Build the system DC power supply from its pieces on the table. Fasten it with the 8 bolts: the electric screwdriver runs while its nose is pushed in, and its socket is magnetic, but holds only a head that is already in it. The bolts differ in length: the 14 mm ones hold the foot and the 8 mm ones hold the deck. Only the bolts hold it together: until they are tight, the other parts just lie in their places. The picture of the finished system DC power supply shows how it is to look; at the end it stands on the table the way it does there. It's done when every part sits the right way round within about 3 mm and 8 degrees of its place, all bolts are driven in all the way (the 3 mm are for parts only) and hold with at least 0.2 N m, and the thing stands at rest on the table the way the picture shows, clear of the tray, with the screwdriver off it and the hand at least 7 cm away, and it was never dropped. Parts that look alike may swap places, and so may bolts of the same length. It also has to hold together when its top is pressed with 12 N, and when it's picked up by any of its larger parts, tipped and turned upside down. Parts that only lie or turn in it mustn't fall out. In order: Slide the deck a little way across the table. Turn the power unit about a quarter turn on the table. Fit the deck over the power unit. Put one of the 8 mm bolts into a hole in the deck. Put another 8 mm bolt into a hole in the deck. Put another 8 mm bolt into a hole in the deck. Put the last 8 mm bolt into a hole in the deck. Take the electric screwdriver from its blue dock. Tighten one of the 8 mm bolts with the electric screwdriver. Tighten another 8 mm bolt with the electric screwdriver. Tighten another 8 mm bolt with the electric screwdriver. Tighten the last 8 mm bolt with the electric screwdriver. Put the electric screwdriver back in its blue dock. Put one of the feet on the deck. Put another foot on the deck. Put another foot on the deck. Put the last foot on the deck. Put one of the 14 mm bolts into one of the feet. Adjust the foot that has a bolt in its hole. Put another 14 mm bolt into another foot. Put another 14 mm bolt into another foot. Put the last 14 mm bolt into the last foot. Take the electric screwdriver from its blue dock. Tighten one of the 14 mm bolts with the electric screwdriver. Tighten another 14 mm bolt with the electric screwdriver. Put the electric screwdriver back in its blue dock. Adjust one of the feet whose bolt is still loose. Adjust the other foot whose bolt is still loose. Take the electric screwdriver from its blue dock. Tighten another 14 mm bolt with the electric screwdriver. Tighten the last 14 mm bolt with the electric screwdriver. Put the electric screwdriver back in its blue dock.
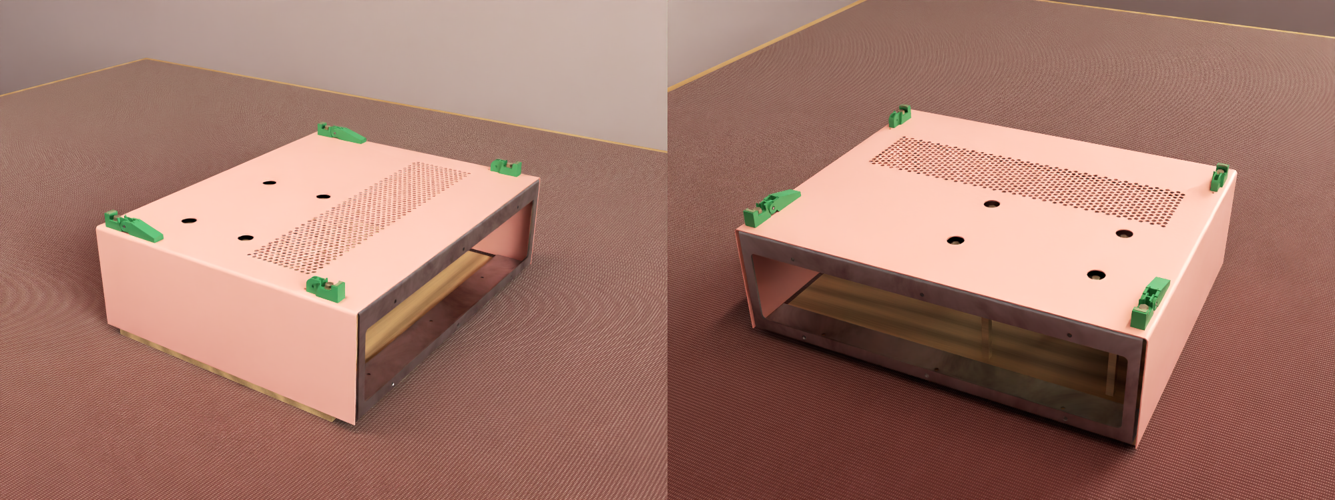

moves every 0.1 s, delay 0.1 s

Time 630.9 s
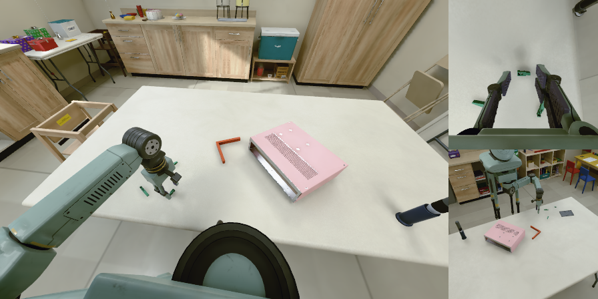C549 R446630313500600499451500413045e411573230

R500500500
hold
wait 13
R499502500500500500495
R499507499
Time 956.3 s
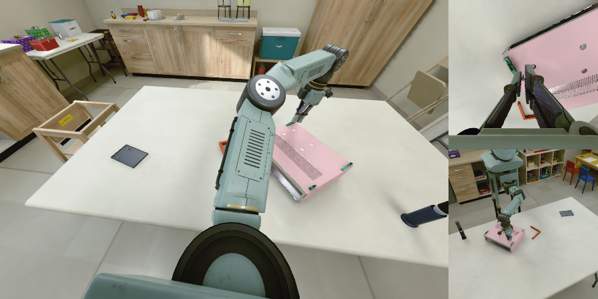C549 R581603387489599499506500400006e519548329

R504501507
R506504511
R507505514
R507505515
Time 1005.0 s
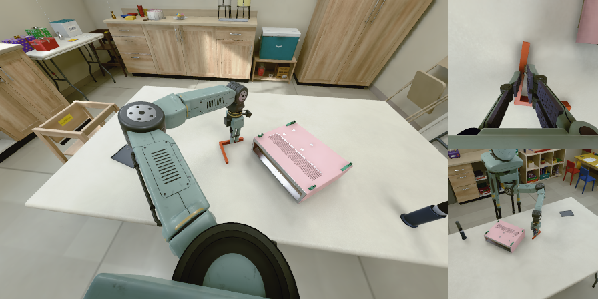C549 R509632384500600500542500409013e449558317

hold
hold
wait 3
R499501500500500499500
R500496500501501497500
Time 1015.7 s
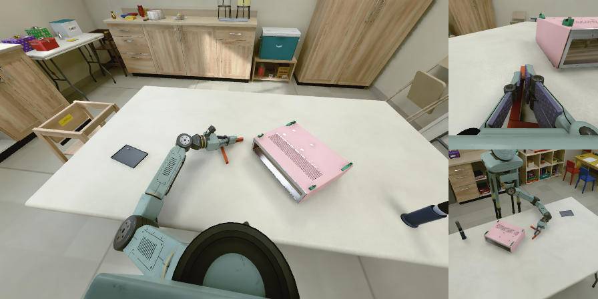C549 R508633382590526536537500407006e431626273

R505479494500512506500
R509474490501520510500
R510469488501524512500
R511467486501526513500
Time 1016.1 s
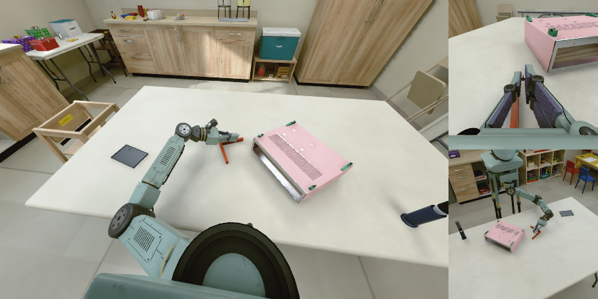C549 R511624379592536516516504401006e429612286

R511467486501527513500
R512468485501528513500
R514471484503527512500
R516474482505528512500
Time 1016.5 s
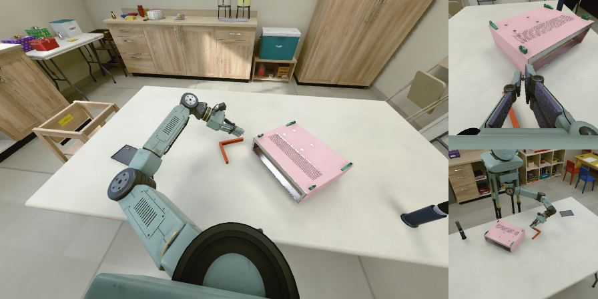C549 R516609373582554481474505404006e434593304

R517481480506527511500
R519485479507528511500
R521491477508527510500
R523495475510527508500e522477518
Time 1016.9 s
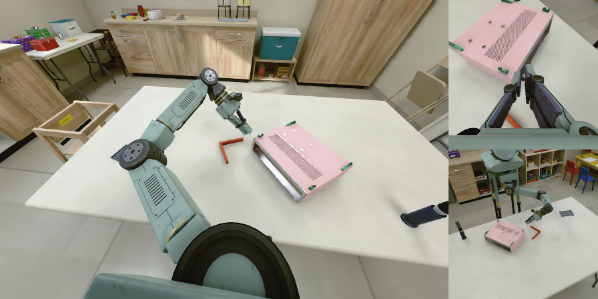C549 R524601364558569457436506423006e445580316

R524498474511527507500e519470514
R525500473512527507500e519468513
R526501473512526507500e520467510
R527499473512527506500e524467510
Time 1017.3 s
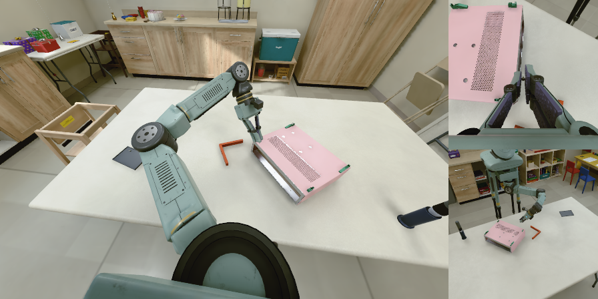C549 R535602352530582452410508457006e453568321

R525497475512527504500e524465507
R525499475512526503500
R527501474512527502500e524482508
R527501474512527500500
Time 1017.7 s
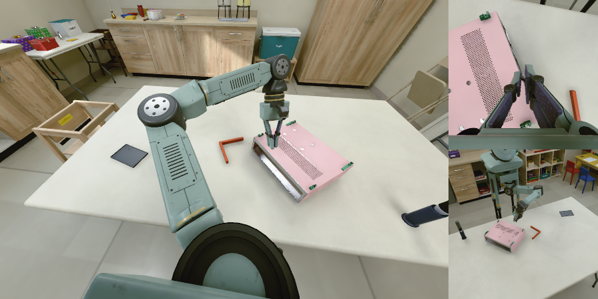C549 R546599341506592461400505498006e464554325

R527501473513527498500
R527502473513527497500
R528500473512527495500
R529499472511527494500
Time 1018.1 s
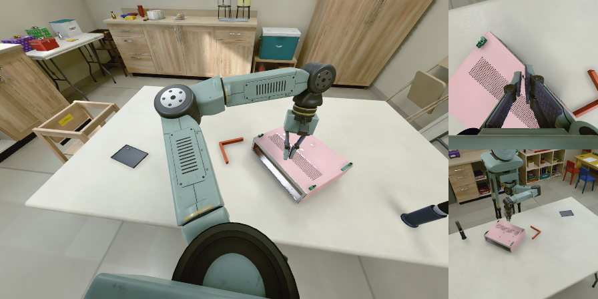C549 R558601329496598480409504540006e473552328

R528499472511527493500
R527501474511526493500
R525503477510525493500
R522504479508523493500
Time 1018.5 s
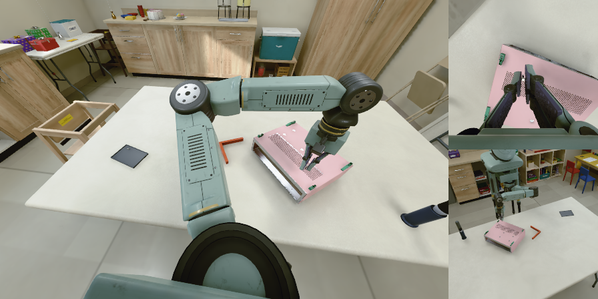C549 R571601317501600499433502574006e482551330

R516506485506518494500
R511507492503511495500
R506505496501506497500
hold
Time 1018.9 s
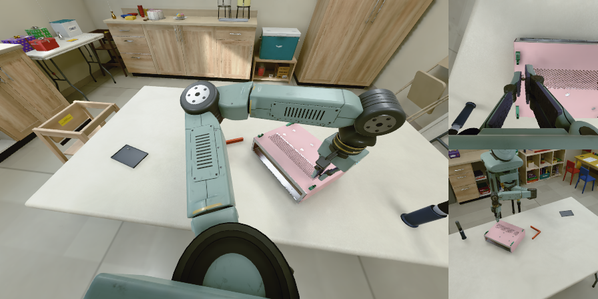C549 R577603311509599505452500588006e485554331

hold
hold
hold
hold
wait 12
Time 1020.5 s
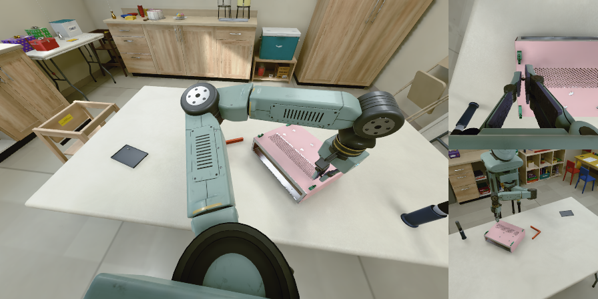C549 R577603311510599505453500588006e484554331

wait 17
R499501499
R495502496
R490503492
R487505489
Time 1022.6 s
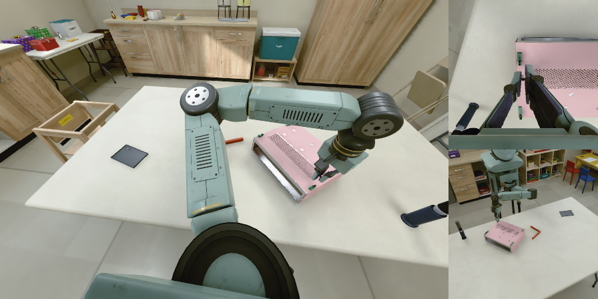C549 R576604310510599505453500588006e482554331

R488506489e490498497
R492507493
R496507497
R499505500
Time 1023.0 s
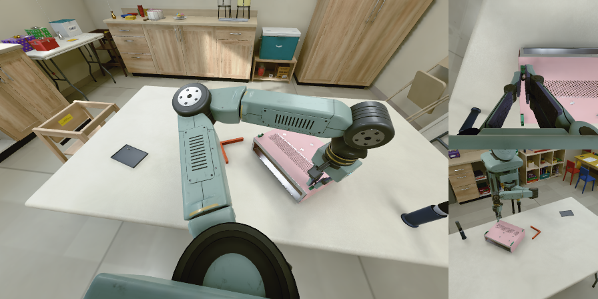C549 R571607306510599505453500588006e479554330

hold
hold
hold
hold
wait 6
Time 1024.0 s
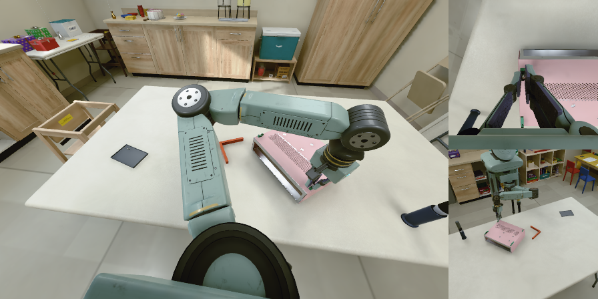C549 R571608306510599505453500588006e479554330

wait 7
R500500499
R500501499
R500502499
R500503500
R500504500
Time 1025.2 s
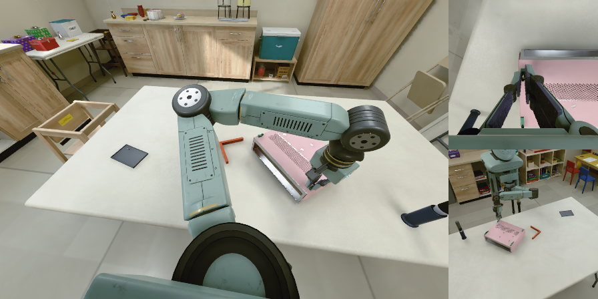C549 R571608306510599505453500588006e479555330

hold
hold
hold
hold
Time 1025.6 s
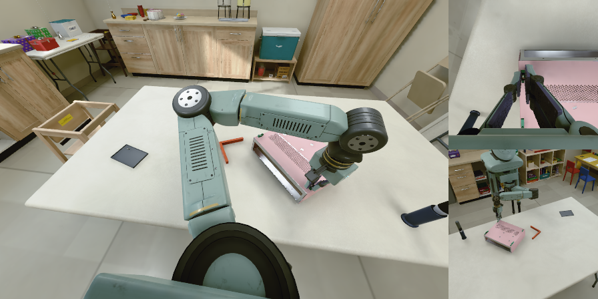C549 R571609306510599505453500588006e479555330

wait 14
R500501500
R500502500
R499502500
R499502500
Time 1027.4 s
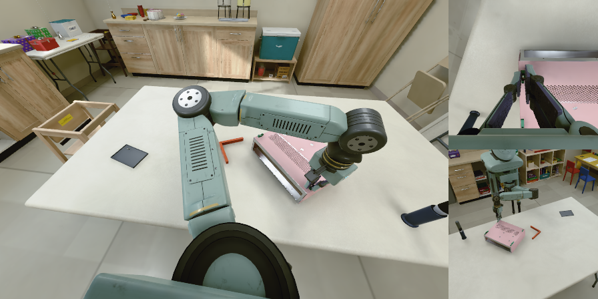C549 R571610306510599505453500588006e479555330

R500501500
hold
hold
hold
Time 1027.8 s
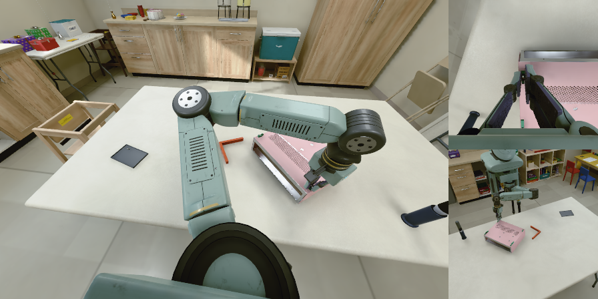C549 R571610306510599505453500588006e479555330

hold
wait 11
R500500500500500500514
R500500500500500500507
hold
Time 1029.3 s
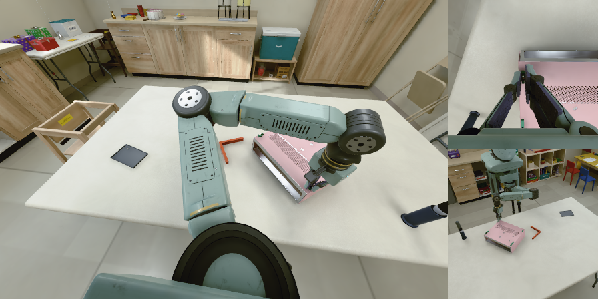C549 R571610306510599505453500588012e479555330

hold
R500499500500500500507
R500496500
R500493500500500500512
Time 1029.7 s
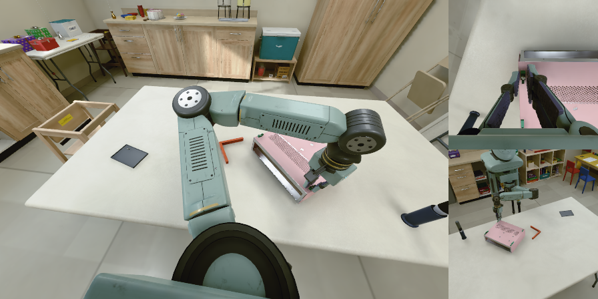C549 R571609306510599505453500588018e479555330

R500492499
R500493499
R500496500
hold
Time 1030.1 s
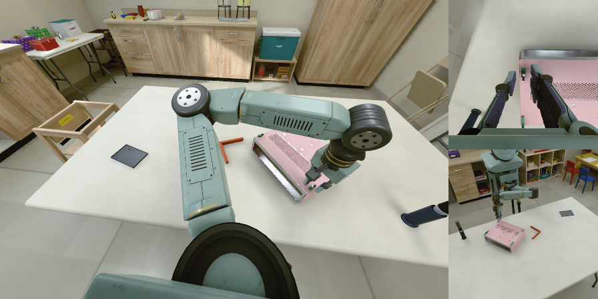C549 R571606306510599505453500588026e479554330

hold
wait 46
R499499501
R494497502500498500500
R487496504500496501505
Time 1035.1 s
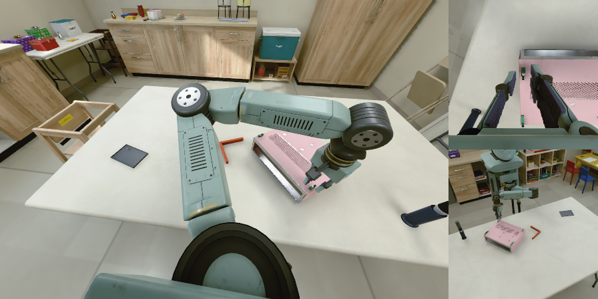C549 R571606306510599505453500588026e478554329

R477495507500494501500
R468495511500491501504
R461496514500489501500
R457497515500488501500
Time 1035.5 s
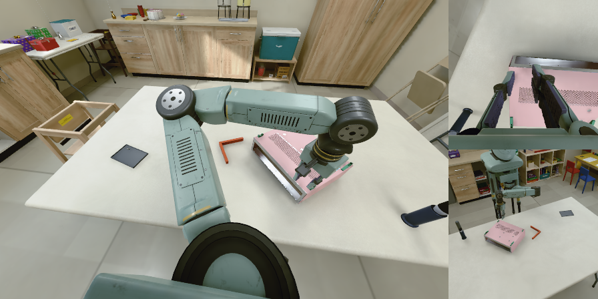C549 R559604310508599506443499582031e464554324

R454498515500487502500
R454499516500487502504
R453500516500487502500
R454500516500488502505
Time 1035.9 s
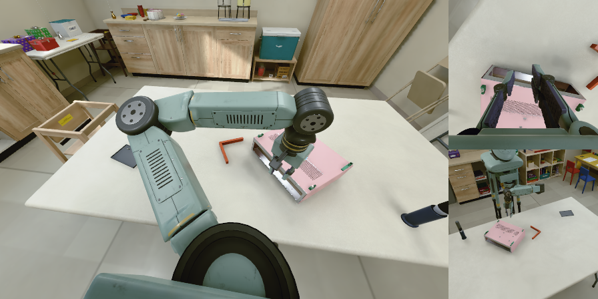C549 R539603316505600508428498569034e444557313

R453500515500488502500
R454501515500488502500
R454501516500487503500e470494462
R453501516500487502505e473485458
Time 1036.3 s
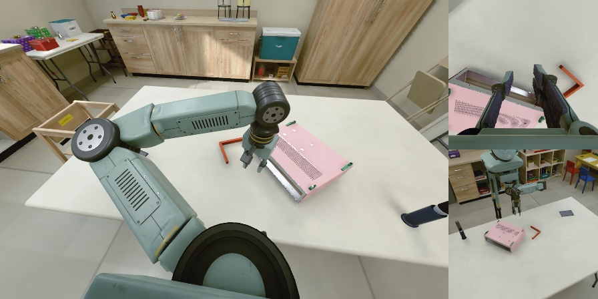C549 R518603323502600508416497555036e429559297

R453500516500487502500
R455499516500488502500
R455500515500488502500
R456499515501487502504
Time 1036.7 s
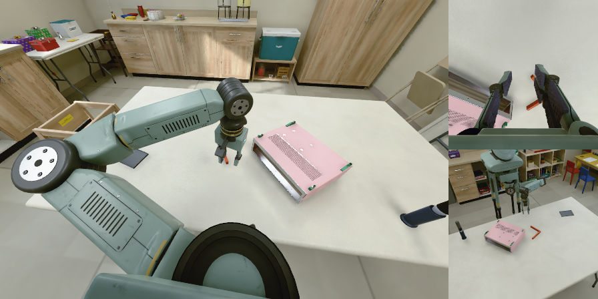C549 R497604330498600507407495538041e420559282

R454499516501487502500e490489470
R454500516500488502500e494481471
R452500517500488502500
R452500517500487502504
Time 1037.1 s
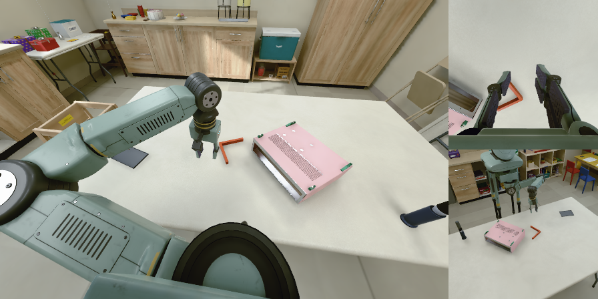C549 R477604337494600507402493519045e416555270

R452500516500487502500
R453500514500487502500
R456499514499488502500
R456499516499488502503
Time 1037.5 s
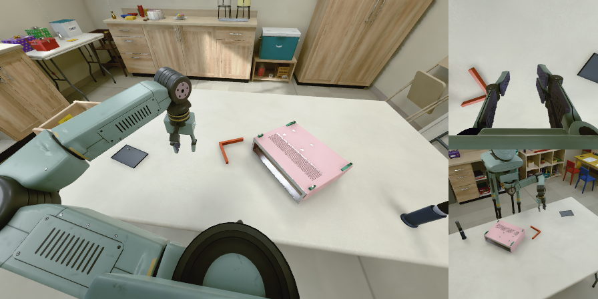C549 R456604344491600504400491499049e414556265

R455500517500487502500
R454500516500487501500
R453499515499488501500
R454499515499488502503
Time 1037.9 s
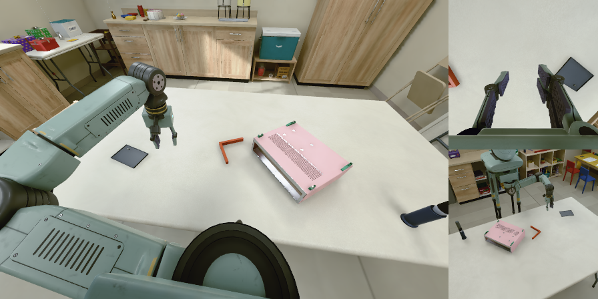C549 R435603351490599501402490480052e415556265

R454499515499487502500
R455499515500488502500
R454500516500488502500
R453502517500487502504
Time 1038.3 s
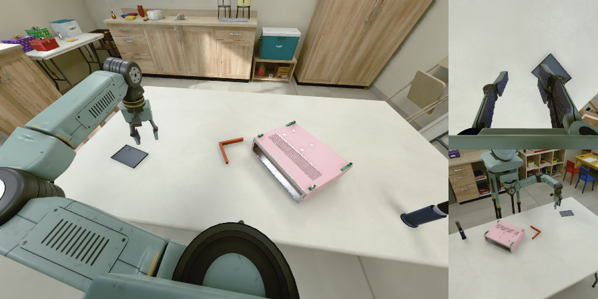C549 R414603357488599497408488463055e416556271

R453503518499487502500
R455504518499487502500
R458511515499486502500
R461520513500486502500
